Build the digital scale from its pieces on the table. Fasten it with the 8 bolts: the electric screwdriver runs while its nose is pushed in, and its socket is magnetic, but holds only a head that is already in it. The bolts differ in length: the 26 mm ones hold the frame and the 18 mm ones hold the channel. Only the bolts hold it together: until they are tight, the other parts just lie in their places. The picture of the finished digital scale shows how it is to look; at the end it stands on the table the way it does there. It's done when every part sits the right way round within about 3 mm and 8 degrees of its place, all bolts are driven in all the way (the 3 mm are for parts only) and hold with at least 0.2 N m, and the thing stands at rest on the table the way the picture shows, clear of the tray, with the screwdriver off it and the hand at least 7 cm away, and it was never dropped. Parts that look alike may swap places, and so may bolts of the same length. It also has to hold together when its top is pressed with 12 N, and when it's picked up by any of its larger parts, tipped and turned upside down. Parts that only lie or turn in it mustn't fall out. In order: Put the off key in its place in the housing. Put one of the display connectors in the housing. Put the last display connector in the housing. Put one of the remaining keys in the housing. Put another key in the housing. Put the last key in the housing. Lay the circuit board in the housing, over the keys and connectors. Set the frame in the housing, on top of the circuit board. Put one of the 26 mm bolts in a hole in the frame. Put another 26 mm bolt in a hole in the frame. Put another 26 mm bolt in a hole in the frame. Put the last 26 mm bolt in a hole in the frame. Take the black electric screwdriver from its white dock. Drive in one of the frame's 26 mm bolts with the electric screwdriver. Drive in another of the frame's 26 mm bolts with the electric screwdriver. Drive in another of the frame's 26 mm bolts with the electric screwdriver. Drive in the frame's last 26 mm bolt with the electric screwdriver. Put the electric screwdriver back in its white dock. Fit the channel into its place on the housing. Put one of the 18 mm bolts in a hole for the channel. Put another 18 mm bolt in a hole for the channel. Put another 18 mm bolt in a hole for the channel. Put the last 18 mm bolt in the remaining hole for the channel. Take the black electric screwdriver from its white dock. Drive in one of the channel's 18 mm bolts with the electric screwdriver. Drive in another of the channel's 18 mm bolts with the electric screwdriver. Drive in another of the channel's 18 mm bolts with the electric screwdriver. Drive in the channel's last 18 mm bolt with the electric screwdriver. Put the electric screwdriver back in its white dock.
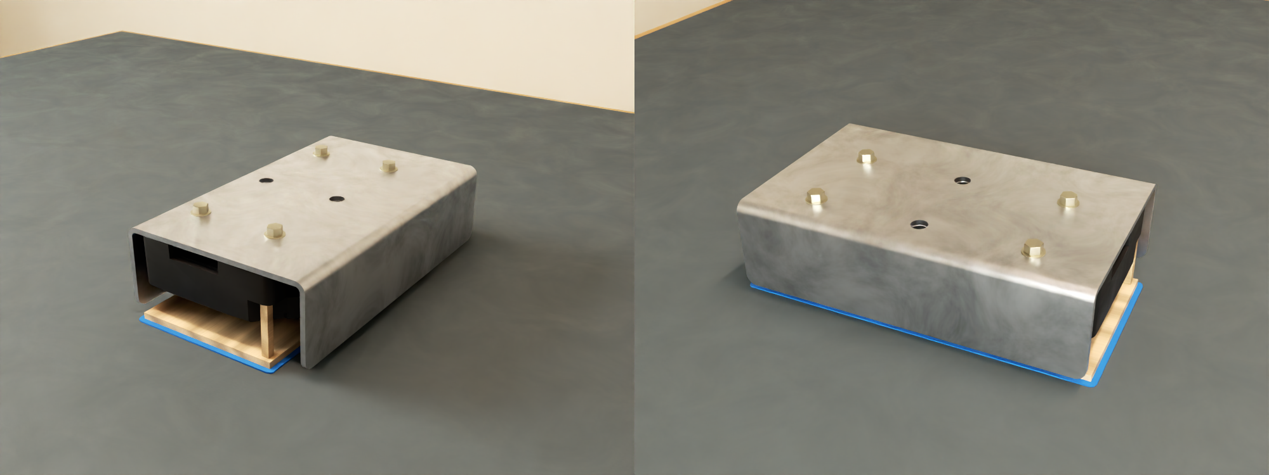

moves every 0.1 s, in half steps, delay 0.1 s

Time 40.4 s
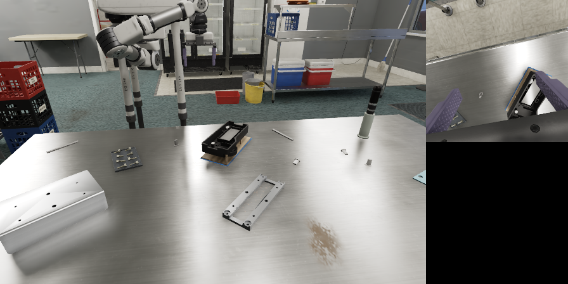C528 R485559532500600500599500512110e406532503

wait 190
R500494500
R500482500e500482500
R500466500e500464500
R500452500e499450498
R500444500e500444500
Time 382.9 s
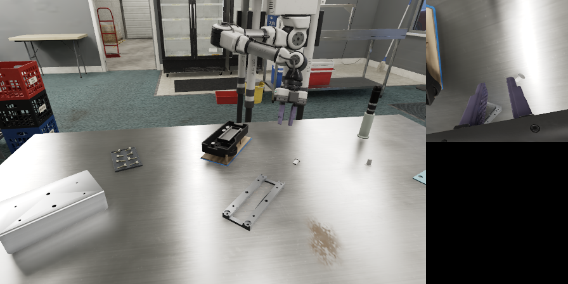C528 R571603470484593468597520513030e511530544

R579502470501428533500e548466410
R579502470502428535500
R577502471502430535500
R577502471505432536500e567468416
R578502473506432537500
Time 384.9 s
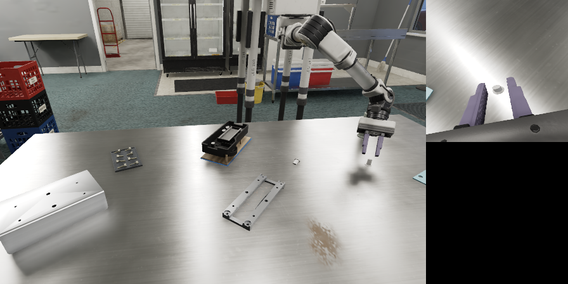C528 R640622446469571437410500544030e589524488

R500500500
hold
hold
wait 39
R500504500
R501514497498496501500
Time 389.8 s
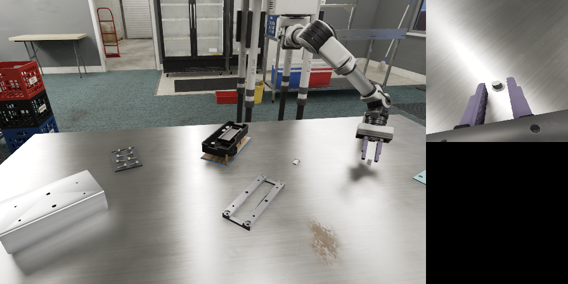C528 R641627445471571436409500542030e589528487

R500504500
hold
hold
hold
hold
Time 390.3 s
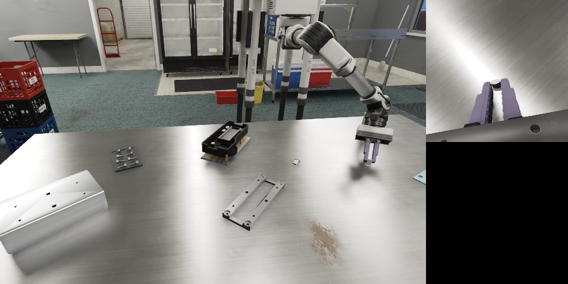C528 R641628445471571436409500542013e589528487

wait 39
R500496500504500495500
R498486501511502487500
R498480501521506476500
R499484498532508466500
R500494496538510460500
R499498498539512457500e422506518
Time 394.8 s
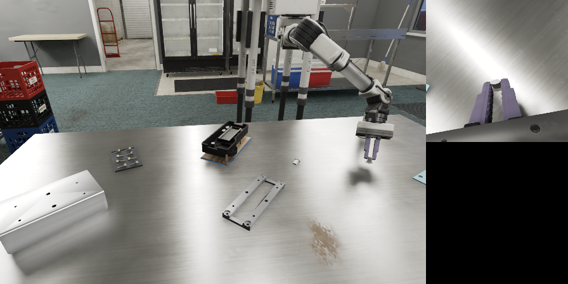C528 R641625445483585450412510547013e575525490

R500500500541512458500
R502500499542512460500
R502502499545512461500
R499502498545512461500
R499502498544514464500
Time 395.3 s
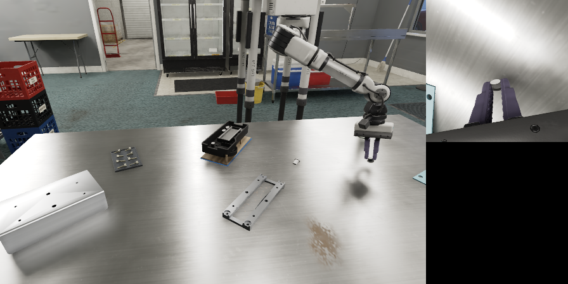C528 R641625445513598486424519562013e559535494

R500502500545514465500
R500504500548512466500e495570507
R500506500549512468500
R500506500550510470500
R501508502549510472500
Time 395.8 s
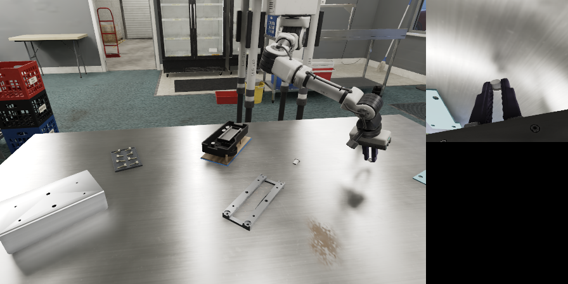C528 R641625444543588523437511577013e558553496

R502508499540508477500
R500510500524504485500
R500510500512502494500
R498508501
R500506500500500500520
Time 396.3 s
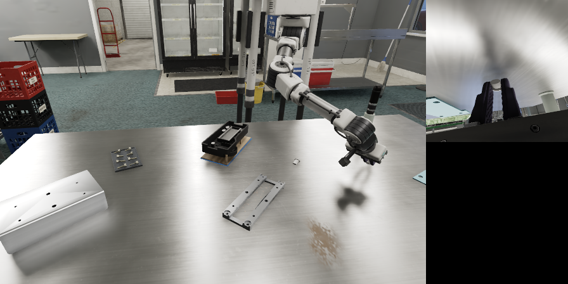C528 R641628444556572541441500581013e564562496

Re502494499
R500502500500500500500
hold
hold
hold
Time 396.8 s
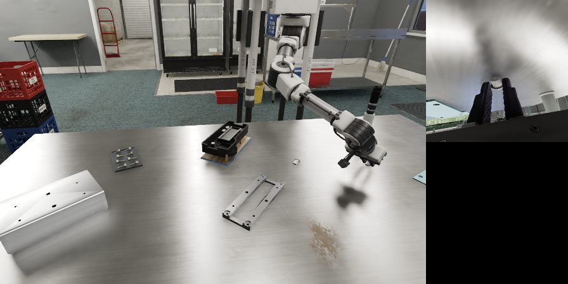C528 R641628444556572541441500581031e565561496

hold
hold
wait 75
R498486501
R496464500497500504500
R490440498492500511500
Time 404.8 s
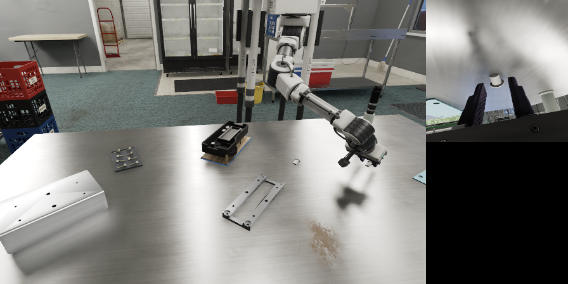C528 R640625444555573540441500581033e563560496

R481424498488500520500e465426498
R470414498481500528500
R458410497475500535500
R441424495473500539500e464392512
R417450491471500540500
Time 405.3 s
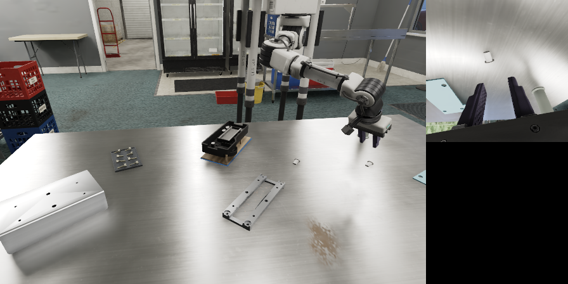C528 R631604444534591525442500581033e553536497

R398478490471500540500e462414527
R392500491471500540500
R405506491475500535500
R427508495483500527500e482462518
R453512500489500517500
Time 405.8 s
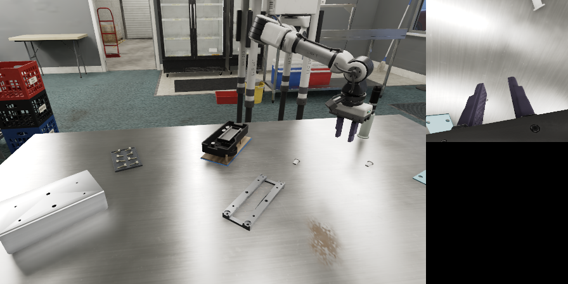C528 R607603441503600503442500582033e545520503

hold
R495502498499500503500
hold
hold
hold
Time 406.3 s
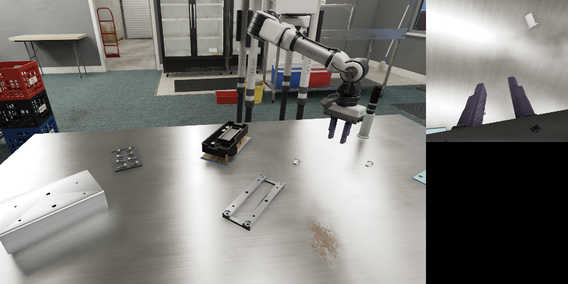C528 R604604441500600500442499581033e545519504

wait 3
B500502500
B500507500
B500514500
B501523500
B501530500
B501535500
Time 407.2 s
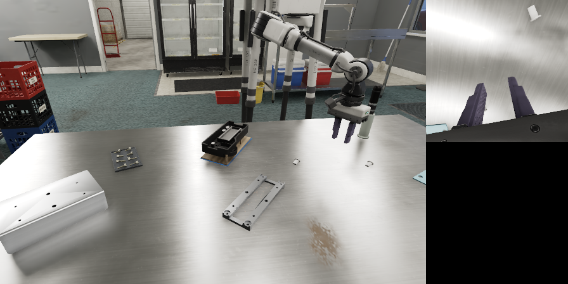C528 R611604442500600500442500581033e553519504

B501538500
B501540500
B501539500
B501537500
B501532499
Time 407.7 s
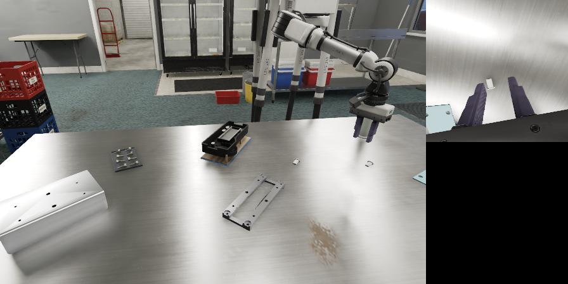C528 R631604444500600500442499581033e573519506

B500526499
B500519500
B500511501
hold
hold
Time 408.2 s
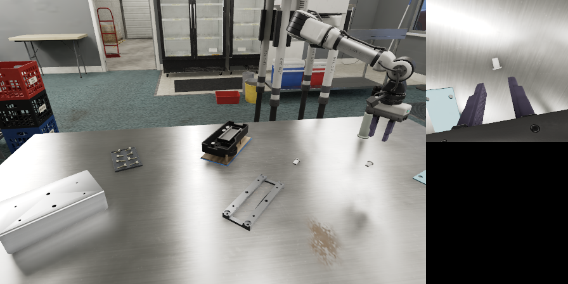C528 R642604445499600500442499581033e582519507

hold
hold
hold
hold
hold
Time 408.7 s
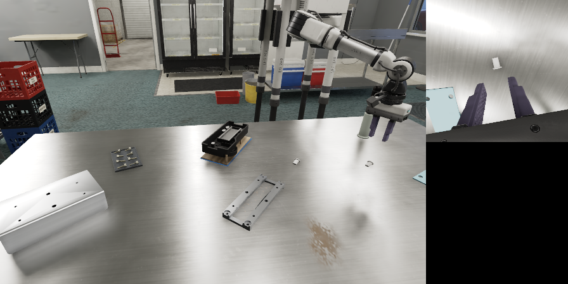C528 R641604445500600500442499581033e582519507

hold
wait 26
R500512500490500512500
R500524500481500528500
R501536502473500539500
R500538500469500545500
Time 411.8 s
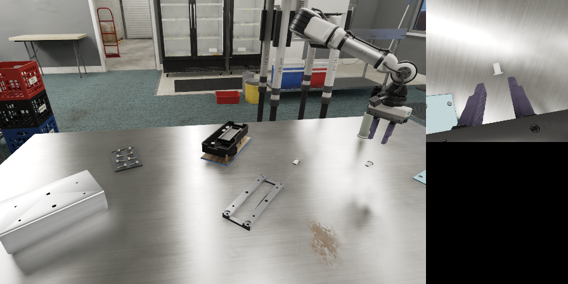C528 R641608445483598489442499582033e587516504

R500540500468500546500e576484465
R500540500466500547500e577506462
R500542500467498544500e567540465
R500544500468498543500
R500542500476500533500
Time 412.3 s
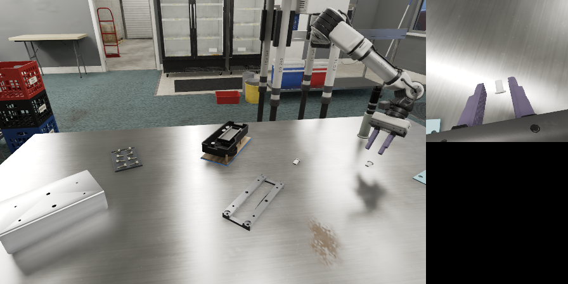C528 R641619445447577463442499581033e605521496

R503536501483500520500e538546482
R501524502492500511500
hold
R500500500
hold
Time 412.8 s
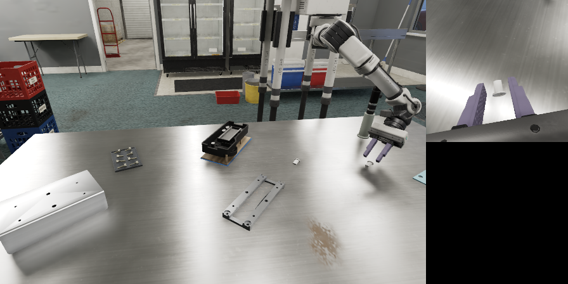C528 R641624445440568458442500581033e611527493

hold
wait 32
R500502500
R499510498
R501516497
R502518499
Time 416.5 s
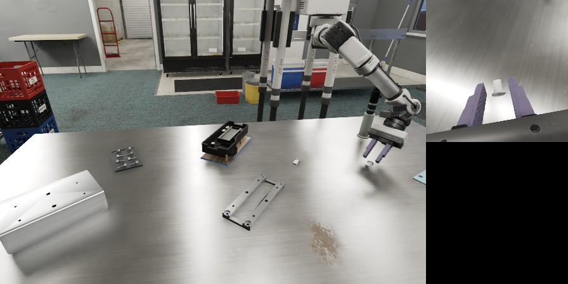C528 R641626445440568458442500581033e611528493

R503516501
R502512499e494518501
R501506497500500500486
R500504500
hold
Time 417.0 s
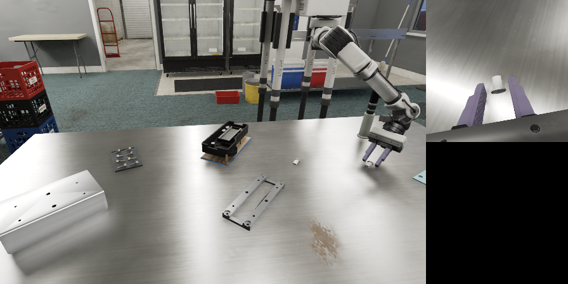C528 R641629444440568458442500581033e610532493

hold
hold
hold
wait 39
R494488501495504496500
R487466505488514490500
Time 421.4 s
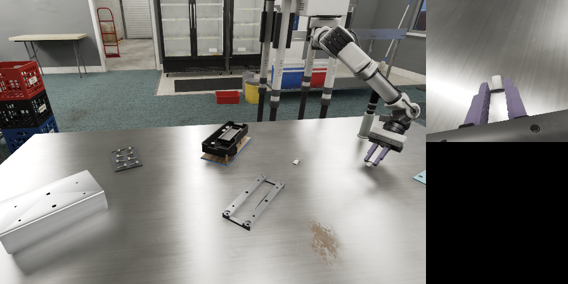C528 R641629445440568458442500582022e610531493

R474450511478528480500
R460446519466542470500
R447454523460554462500e422476532
R440464524457558461500
R439472525457560461500
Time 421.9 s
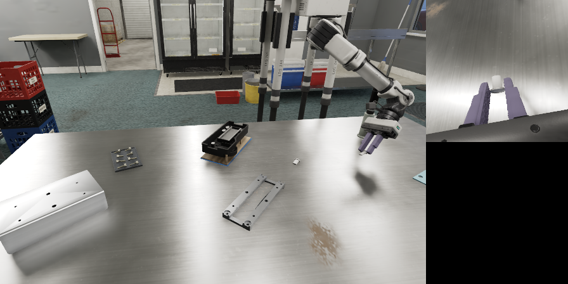C528 R632617449443571459476533591022e593525500

R439480525457560461500
R437486526458560463500
R435490527458562463500e424514553
R435494527460562462500
R435498527461562464500
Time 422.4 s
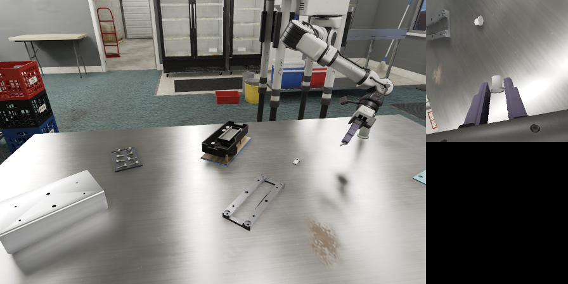C528 R616612456446575462539562568022e572529513

R433498528461564464500
R432500531461564464500e434532573
R432502529462564466500
R432504529462564466500
R434512530464566465500
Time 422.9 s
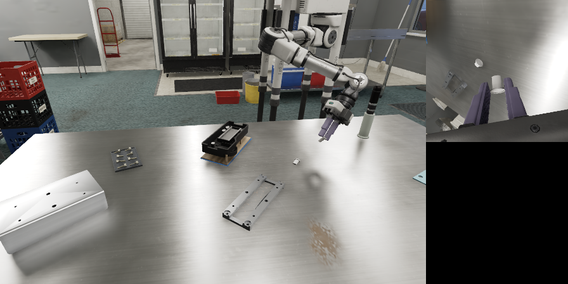C528 R598612463450579465582556510022e555539533

R436512529465566467500e457552586
R438520528466566468500
R440530527466566468500
R443536525468564469500e482568579
R449540524471560470500
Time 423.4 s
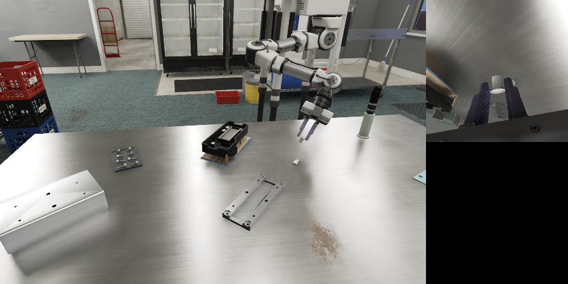C528 R582618470455583467581523445022e546555555

R464536517477546478500
R478526509485528488500
R489520506493514495500e502514512
R495514503
R498510501
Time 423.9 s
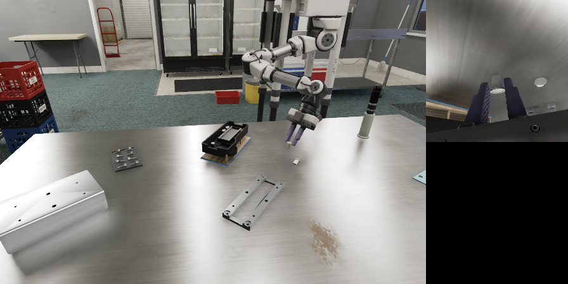C528 R575625474457584468562502421022e546563563

R500508500500500500500
R500506500500500500512
hold
hold
hold
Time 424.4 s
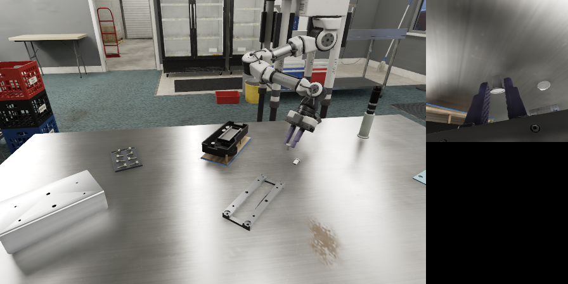C528 R575627474457584468562502421023e546564563

hold
hold
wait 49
R499500498503500496500
R496500497512502480500
R496500497523506466500
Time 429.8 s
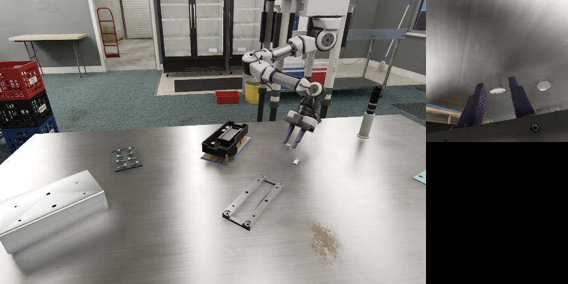C528 R575627473461588471562502421034e546564564

R495498498531506455500
R496498497533506451500
R494498497533506451500e506500477
R495498496531506455500
R496500497525504465500
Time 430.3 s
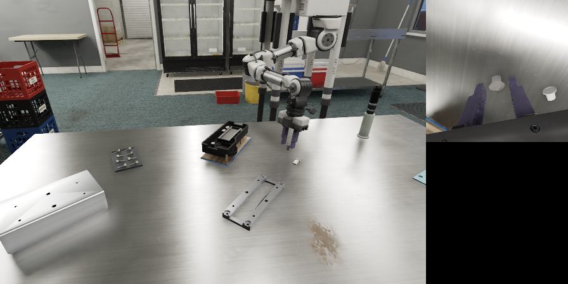C528 R573626472500600499557500418034e548565559

R499504498518504475485
hold
R500500500503500496500
hold
R500500500
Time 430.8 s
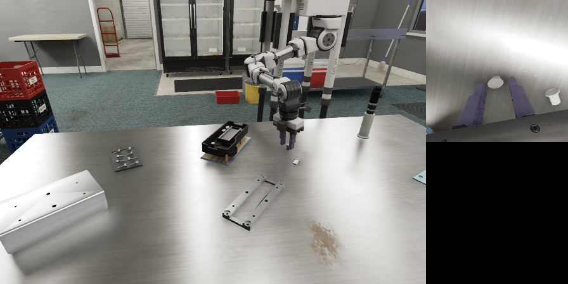C528 R573626472511599508556500417034e549566556

hold
hold
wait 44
R500498500
R496480500500506500500
R487454500500512500500
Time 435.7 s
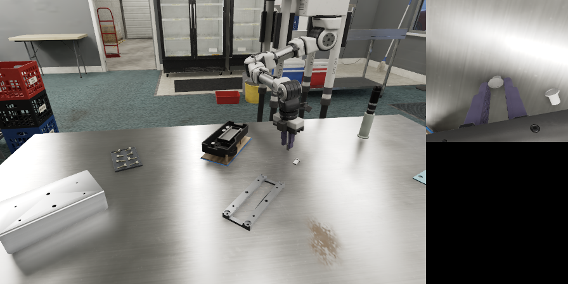C528 R573625472511599508555500417022e549565556

R470426502499526503500e487464509
R454410503499540503500
R434414507501552502500
R417432509500558500500e485466528
R401456509500560500500
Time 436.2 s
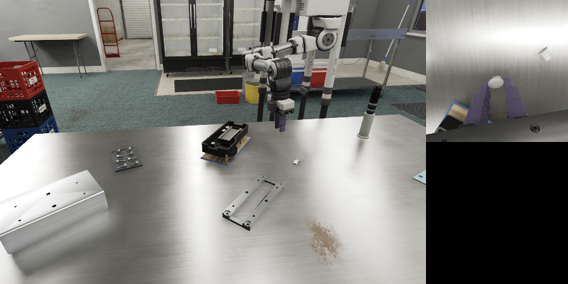C528 R559605473512599503521501402022e545556561

R392474509500560500500
R388492511500558500500e494490519
R387502513500554500500
R392514513500552500500
R403526512500548500500
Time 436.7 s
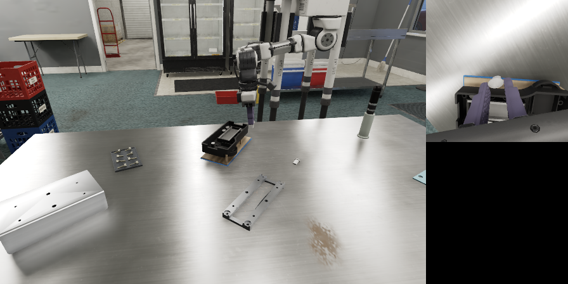C528 R531603476513599497471501404022e544554566

R430536509500536500500e502508499
R459538503500520500500
R482526500500508500500
hold
hold
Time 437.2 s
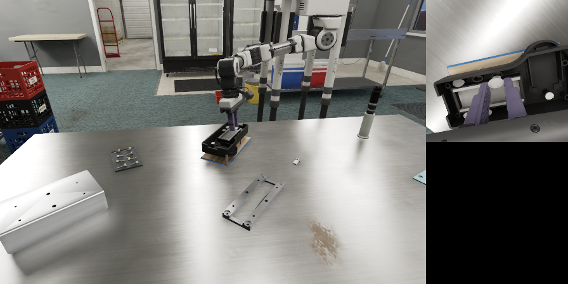C528 R520610477513599495454502411022e544556565

hold
hold
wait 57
R500502500
R500504500
R500506500
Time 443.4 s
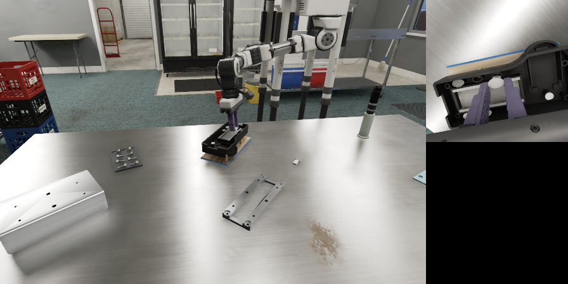C528 R520610477513599495454501411022e544557565

R500508500
R500508500
R499508498
R499510498
R500510500
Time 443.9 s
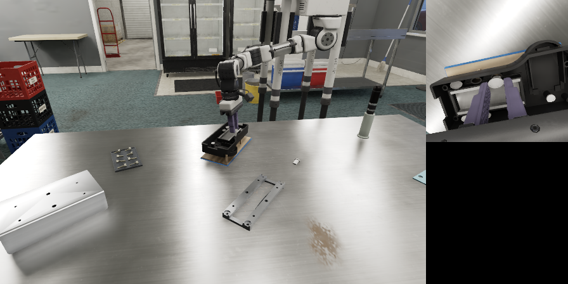C528 R520612477513599495454501411022e545558565

R500508500
R498504501
R500504500
hold
R500502500
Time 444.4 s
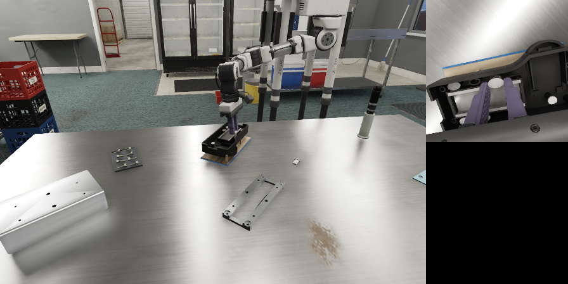C528 R520613477513599495454501411022e545558565

R500502500
hold
R500504500
R500506500
R500500500
hold
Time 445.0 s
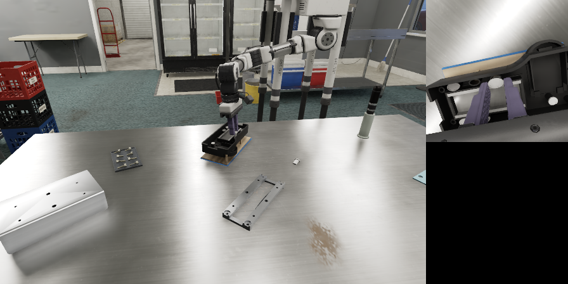C528 R520614477513599495454501411022e545559565

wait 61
R500498500
hold
hold
R501502502
hold
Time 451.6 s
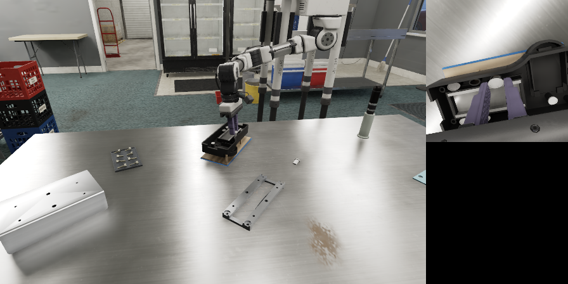C528 R520614477513599495454501411022e545559565

hold
R502502499
hold
R501500502
R498500501
hold
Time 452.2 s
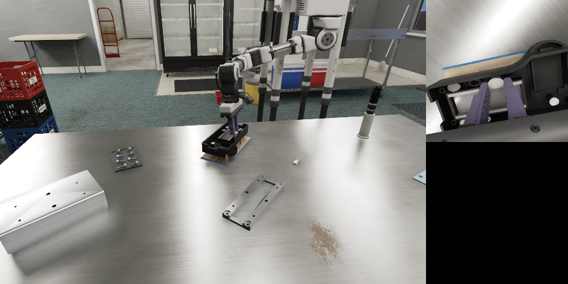C528 R520614478513599495454501411022e545559565

hold
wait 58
R500502500
R500504500
R500506500
R502508499
